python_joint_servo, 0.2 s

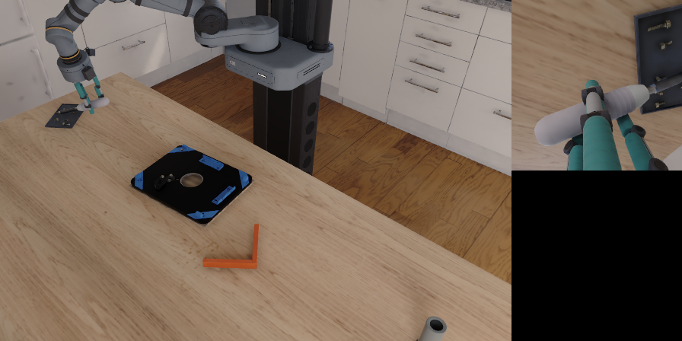R joints 33 5 58 75 -30 63 -114, 494 -392 810, -19 -8 -98, 91 -40 -15, 45. Torso joints 732. Base. Camera 1132 963 1651, -57 -52 -64, -67 74 0
arm.servo_j([0.581, 0.084, 1.012, 1.305, -0.521, 1.100, -1.986])
arm.gripper.move(0.045)
torso.move(0.732)
base.move(0.000, 0.000, 0.000)

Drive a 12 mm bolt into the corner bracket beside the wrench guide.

arm.servo_j([0.585, 0.085, 1.004, 1.317, -0.522, 1.092, -1.997])
arm.gripper.move(0.030)
